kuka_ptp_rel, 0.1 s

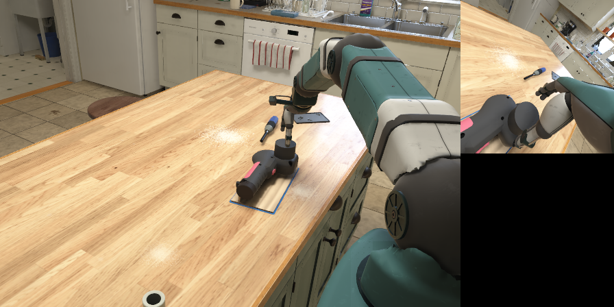R joints 60 74 46 23 5, 468 -665 134, 5 2 -100, 44 -90 0, 90, tips 15 -6 124, 23 99 126, 6 99 125. Torso joints 698. Base. Camera 104 389 653, 41 -78 -47, -87 -49 4

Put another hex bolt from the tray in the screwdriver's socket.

PTP_REL {A1 -0.02, A2 -1.24, A3 1.74, A4 -0.51, A5 0.02}
